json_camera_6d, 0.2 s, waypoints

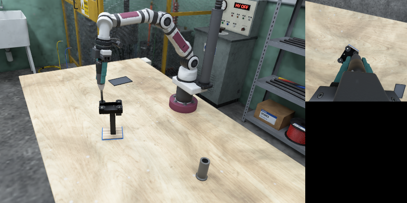R -230 -100 1024, -17 89 41, -61 -43 67, 36. Camera 728, 6 -86 -50
{"arm": {"position": [-0.230, -0.100, 1.024], "rotation": [-0.776, 0.136, -0.616, -0.608, -0.425, 0.671], "gripper": 0.036}}

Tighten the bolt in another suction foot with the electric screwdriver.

{"arm": {"position": [-0.230, -0.098, 1.025], "rotation": [-0.767, 0.146, -0.625, -0.619, -0.422, 0.662], "gripper": 0.000}}
